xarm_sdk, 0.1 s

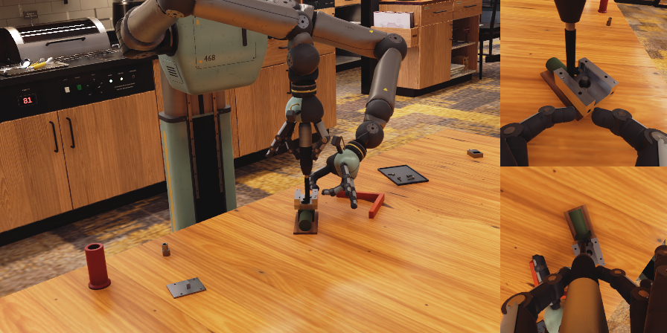R 535 -13 182, 0 -1 -100, -79 -61 0, 24, tips 0 -22 144, 23 87 141, 0 20 146, -23 78 145. L 504 45 55, 15 -87 -47, -99 -17 0, 16, tips 0 18 129, 23 -102 129, 0 -16 131, -23 -103 129. Base. Camera 1766 -872 660, -82 47 -32, 51 86 -6
right.set_servo_cartesian([535.1, -13.1, 181.7, 179.7, -0.5, -52.5])
right.set_gripper_position(164)
right.move_thumb(0.0, -22.1, 144.0)
right.move_index(23.0, 87.3, 141.1)
right.move_middle(0.0, 19.9, 146.1)
right.move_ring(-23.0, 77.8, 144.9)
left.set_servo_cartesian([503.9, 45.1, 55.1, 179.8, -62.2, -80.0])
left.set_gripper_position(108)
left.move_thumb(0.0, 17.9, 129.0)
left.move_index(23.0, -102.2, 129.1)
left.move_middle(0.0, -15.9, 130.6)
left.move_ring(-23.0, -102.8, 128.9)
base.move(0.0, 0.0, 0.0)

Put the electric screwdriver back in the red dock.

right.set_servo_cartesian([533.0, -14.2, 171.0, 179.1, -0.3, -52.4])
right.set_gripper_position(65)
right.move_thumb(0.0, 5.4, 130.4)
right.move_index(23.0, 87.0, 141.3)
right.move_middle(0.0, -21.9, 122.4)
right.move_ring(-23.0, 77.5, 145.1)
left.set_servo_cartesian([504.4, 45.2, 54.7, 179.7, -62.2, -79.9])
left.set_gripper_position(107)
left.move_thumb(0.0, 18.5, 129.1)
left.move_index(23.0, -102.1, 129.4)
left.move_middle(0.0, -15.6, 130.6)
